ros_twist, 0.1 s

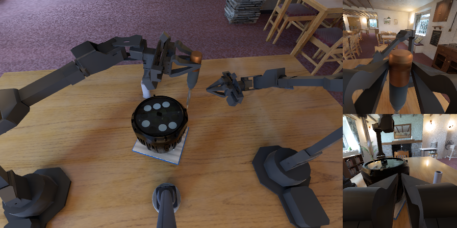R 334 -201 215, -6 100 -6, 100 6 -1, 5. L 249 -106 411, -25 -96 -9, -97 25 -1, 30. Head -6 54. Camera -87 -8 659, 59 -6 -81, -10 -99 0

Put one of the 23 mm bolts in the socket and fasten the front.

right_twist: {linear: {x: 0.000, y: 0.000, z: 0.000}, angular: {x: 0.00, y: 0.00, z: 0.00}}
right_gripper: {position: 0.005}
left_twist: {linear: {x: -0.043, y: 0.026, z: -0.033}, angular: {x: -0.01, y: 0.02, z: -0.17}}
left_gripper: {position: 0.026}
head: {pan: 0.00, tilt: 0.00}
